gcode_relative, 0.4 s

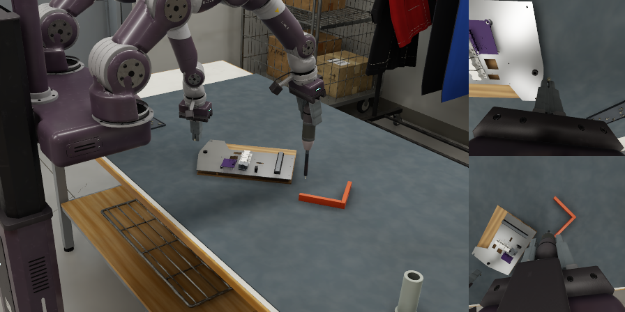R 611 -207 244, 29 0 -96, -3 -100 -1, 36. L 485 174 73, 12 11 -99, -58 82 2, 2. Base. Camera -426 -1231 845, 54 71 -45, 80 -59 2

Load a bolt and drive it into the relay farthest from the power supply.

T1 G91 G1 X0.0 Y0.0 Z0.0 A0.0 B0.0 C0.0 S26.7
T2 G91 G1 X-38.8 Y38.3 Z-1.4 A1.5 B-2.9 C21.5 S0.0
